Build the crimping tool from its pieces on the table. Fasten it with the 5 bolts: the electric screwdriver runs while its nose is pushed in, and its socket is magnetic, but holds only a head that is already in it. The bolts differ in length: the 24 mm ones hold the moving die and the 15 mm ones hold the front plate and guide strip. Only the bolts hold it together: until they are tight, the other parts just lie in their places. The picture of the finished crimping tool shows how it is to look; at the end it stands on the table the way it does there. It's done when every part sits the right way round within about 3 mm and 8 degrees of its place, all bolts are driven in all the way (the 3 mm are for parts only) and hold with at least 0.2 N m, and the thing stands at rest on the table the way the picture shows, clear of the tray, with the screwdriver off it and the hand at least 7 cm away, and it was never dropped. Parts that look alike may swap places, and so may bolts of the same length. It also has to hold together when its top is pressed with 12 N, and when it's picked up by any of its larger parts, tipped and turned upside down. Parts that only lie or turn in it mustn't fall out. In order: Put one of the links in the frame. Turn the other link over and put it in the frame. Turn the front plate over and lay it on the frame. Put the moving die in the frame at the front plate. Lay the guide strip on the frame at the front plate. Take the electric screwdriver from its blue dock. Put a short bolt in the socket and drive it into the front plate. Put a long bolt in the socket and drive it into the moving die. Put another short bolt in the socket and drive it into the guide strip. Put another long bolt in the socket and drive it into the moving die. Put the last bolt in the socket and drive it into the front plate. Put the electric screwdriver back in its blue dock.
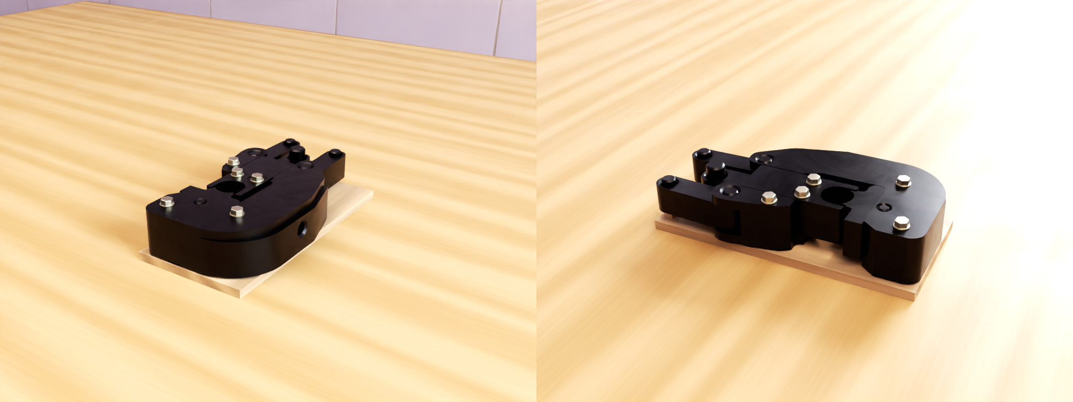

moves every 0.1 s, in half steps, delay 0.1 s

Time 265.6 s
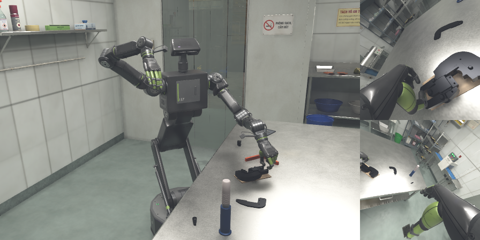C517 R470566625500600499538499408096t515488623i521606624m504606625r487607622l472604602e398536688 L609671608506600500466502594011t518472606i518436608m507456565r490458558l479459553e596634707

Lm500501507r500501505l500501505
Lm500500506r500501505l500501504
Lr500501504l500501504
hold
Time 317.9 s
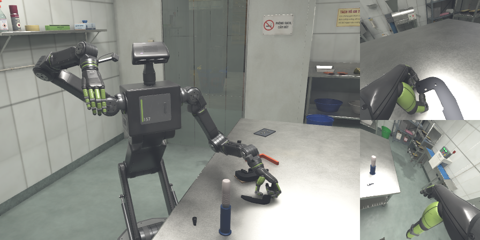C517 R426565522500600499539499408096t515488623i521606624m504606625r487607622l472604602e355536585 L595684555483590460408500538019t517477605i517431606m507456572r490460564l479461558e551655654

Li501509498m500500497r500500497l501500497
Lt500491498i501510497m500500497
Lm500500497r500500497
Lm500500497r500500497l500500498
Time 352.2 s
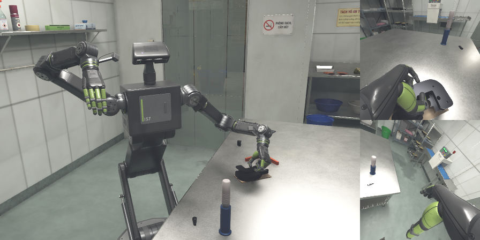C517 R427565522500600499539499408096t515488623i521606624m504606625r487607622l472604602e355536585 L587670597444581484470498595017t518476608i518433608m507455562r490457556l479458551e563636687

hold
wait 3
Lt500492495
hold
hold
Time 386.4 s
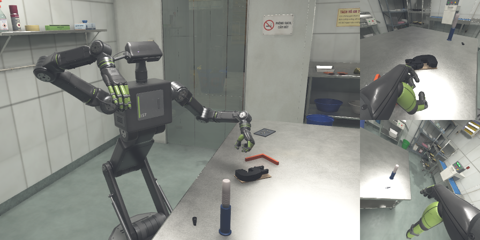C517 R445565536501600499562499422096t515488623i521606624m504606625r487607622l472604602e359536577 L579665650449581469446498584015t517474606i518432607m507457575r490460566l479461560e533635731

L499498496 B478495539
B487497523
hold
hold
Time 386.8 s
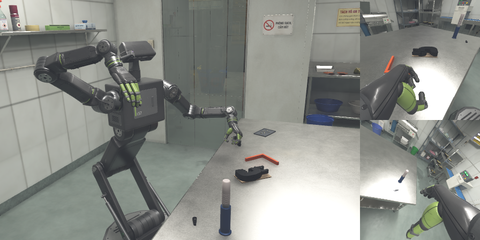C517 R451565543501600499571499430096t515488623i521606624m504606625r487607622l472604602e361536573 L570664673454581463436498577015t517474606i518432607m507457575r490460566l479461560e515635748

hold
hold
hold
hold
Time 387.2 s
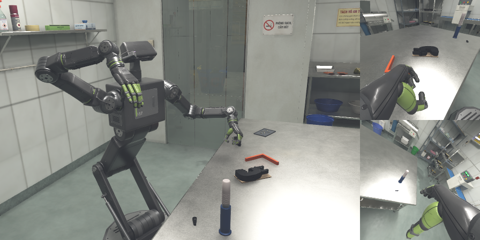C517 R452565542501600499571499430096t515488623i521606624m504606625r487607622l472604602e361536573 L571665673453581464436498577015t517474606i518432607m507457575r490460566l479461560e515635748

hold
hold
hold
hold
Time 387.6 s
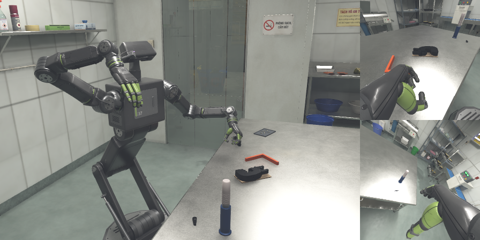C517 R451565543501600499571499430096t515488623i521606624m504606625r487607622l472604602e361536573 L571665673454581464436498577015t517474606i518432607m507457575r490460566l479461560e515635748

hold
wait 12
L502498502502500498500
L508500508507498494500
L516500517514496489500
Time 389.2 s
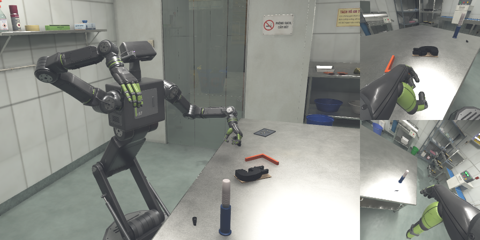C517 R451565543501600499571499430096t515488623i521606624m504606625r487607622l472604602e361536573 L571665673455582464436498577015t517474606i518432607m507457575r490460566l479461560e515634748

L522500526521496483500
L527500531526496478500
L532500532528494477500
L532500532530492477500
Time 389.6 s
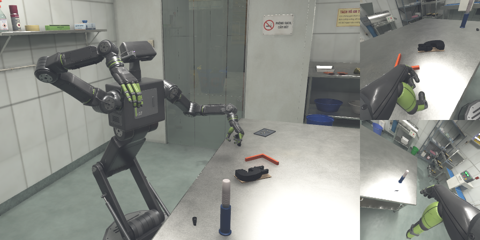C517 R452565543501600499571499430096t515488623i521606624m504606625r487607622l472604602e361536573 L577666679467592477433494574015t517474606i518432607m507457575r490460566l479461560e516630752

L532500534529494475500
L532500534529494475500
L530502534529494475500
L530502534529494475500
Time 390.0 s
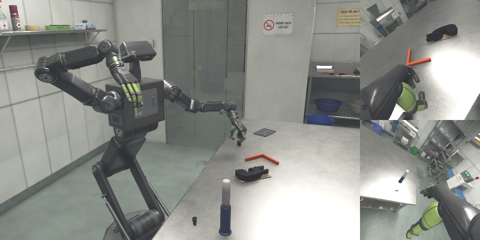C517 R452565543501600499571499430096t515488623i521606624m504606625r487607622l472604602e361536573 L585667688485599497428491568015t517474606i518432607m507457575r490460566l479461560e518625754

L532502532529494475500
L531502530529494475500
L529502530529492475500
L525504527530490477500
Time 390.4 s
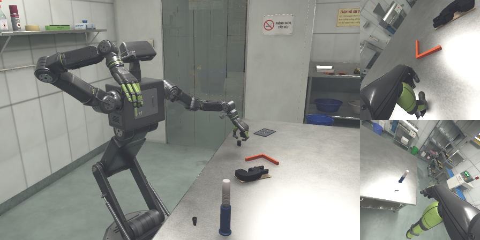C517 R451565543501600499571499430096t515488623i521606624m504606625r487607622l472604602e361536573 L591667695501599515424491564015t517474606i518432607m507457575r490460566l479461560e519623755

L515504519528488477500
L505504511528488477500
L493506504528486479500
L487504499528484479500
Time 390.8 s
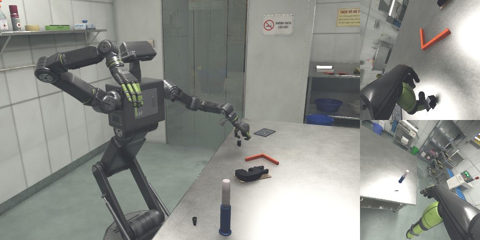C517 R452565543501600499571499430096t515488623i521606624m504606625r487607622l472604602e361536573 L595669701516591539416491554015t517474606i518432607m507457575r490460566l479461560e520623754

L483506498528482477500
L483506498526482478500
L483506498524482480500
L485504497523484483500
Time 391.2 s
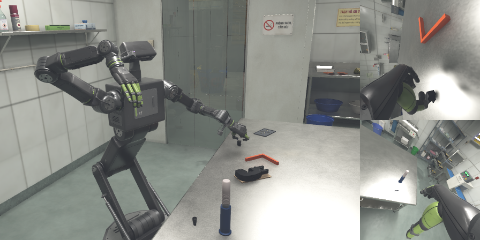C517 R451565542501600499571499430096t515488623i521606624m504606625r487607622l472604602e361536573 L592670701522578558409496540015t517474606i518432607m507457575r490460566l479461560e522628749

L489502498518488488500
L494502499510492492500
hold
L498498500502500500500
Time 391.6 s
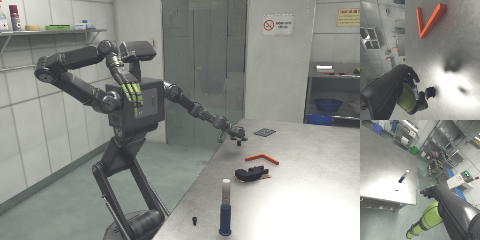C517 R452565542501600499571499430096t515488623i521606624m504606625r487607622l472604602e361536573 L590670701524569568405500533015t517474606i518432607m507457575r490460566l479461560e523631745

hold
hold
L500500498
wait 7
L500498500
hold
hold
hold
hold
hold
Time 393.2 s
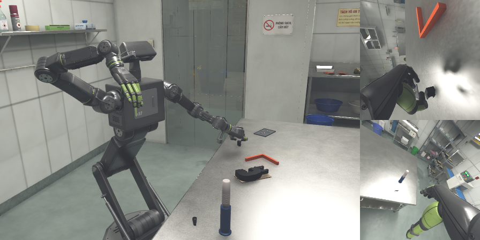C517 R451565542501600499571499430096t515488623i521606624m504606625r487607622l472604602e361536573 L590670701524569569406500533015t517474606i518432607m507457575r490460566l479461560e523631745

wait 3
L503506505
L507516515
L510526525
L511532530
L509532531
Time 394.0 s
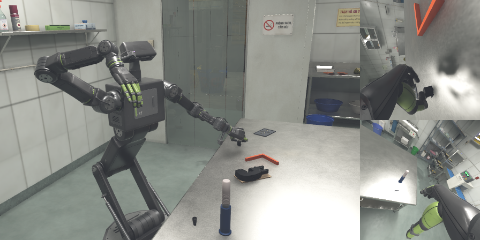C517 R451565542501600499571499430096t515488623i521606624m504606625r487607622l472604602e361536573 L592675705523569569406499533015t517474606i518432607m507457575r490460566l479461560e521631747

L508524525
L506516517
L505512513500498500500e501494504
L504508507
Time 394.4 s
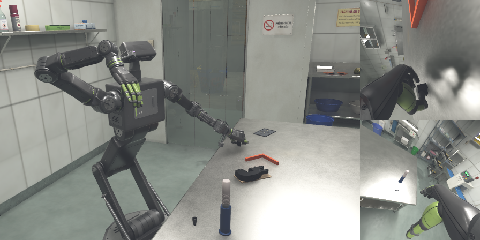C517 R451565543501600499571499430096t515488623i521606624m504606625r487607622l472604602e361536573 L594680710523569569405500533015t517474606i518432607m507457575r490460566l479461560e520630749

hold
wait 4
Lt500499500
Lt500496499i500504499m500500498r500500499l500500499
Lt500491497i501508497m500500497r500500497l500500497
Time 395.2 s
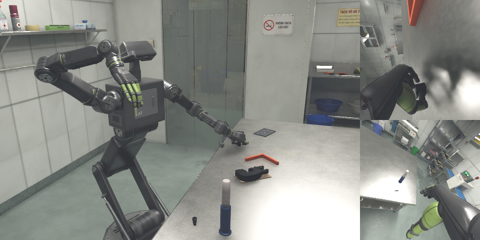C517 R451565543501600499571499430096t515488623i521606624m504606625r487607622l472604602e361536573 L594681711523569569405500532015t517474606i518432607m507457575r490460566l479461560e520630749

Lt501487495i502512495m500500497
Lt501489496m500500497r500500497l500500497
L500498500t501493498i501506498m500500497r500500497l500500498
Lm500500497l501500498
